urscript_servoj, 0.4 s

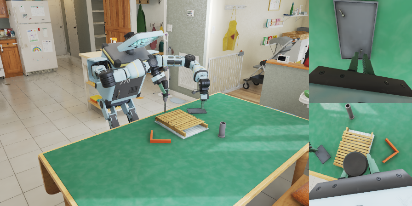R joints 122 20 -78 104 -110 85 -123, 546 2 268, 46 22 -86, 43 -91 -1, 36. L joints 120 60 -113 88 -88 68 -109, 525 426 29, 0 0 -100, -70 71 0, 14. Torso joints 386. Base. Camera 1716 -1017 804, -73 57 -37, 62 78 0
servoj([2.1261, 0.3556, -1.3686, 1.8097, -1.9202, 1.4773, -2.1382]) # right
rq_move(170) # right
servoj([2.0976, 1.0526, -1.9782, 1.5294, -1.5409, 1.1907, -1.8964]) # left
rq_move(222) # left
set_torso([0.386])
set_base([0.000, 0.000, 0.0000])

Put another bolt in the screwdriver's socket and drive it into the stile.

servoj([2.1277, 0.3560, -1.3672, 1.8114, -1.9194, 1.4789, -2.1372]) # right
rq_move(194) # right
servoj([2.0878, 1.0499, -1.9780, 1.5241, -1.5434, 1.1824, -1.8802]) # left
rq_move(232) # left
set_base([0.000, 0.000, -0.0001])
